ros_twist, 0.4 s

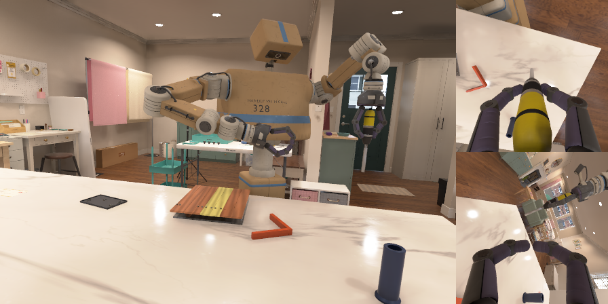R 385 -55 263, 28 94 -21, 48 6 88, 3, tips 0 -11 129, 0 9 129. L 446 189 308, 0 0 -100, 24 97 0, 25, tips 0 21 146, 0 -21 146. Base. Camera 1216 -539 378, -95 28 -16, 28 96 4

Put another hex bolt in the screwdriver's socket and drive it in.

right_twist: {linear: {x: 0.012, y: -0.046, z: -0.014}, angular: {x: -0.48, y: -0.97, z: 0.59}}
right_gripper: {position: 0.006}
right_thumb: {thumb_x: 0.000, thumb_y: 0.000, thumb_z: 0.000}
right_index: {index_x: 0.000, index_y: 0.000, index_z: 0.000}
left_twist: {linear: {x: 0.030, y: 0.115, z: 0.035}, angular: {x: 0.00, y: 0.00, z: 0.29}}
left_gripper: {position: 0.011}
left_thumb: {thumb_x: 0.000, thumb_y: 0.000, thumb_z: 0.000}
left_index: {index_x: 0.000, index_y: 0.000, index_z: 0.000}
cmd_vel: {linear: {x: 0.000, y: 0.000}, angular: {z: 0.000}}
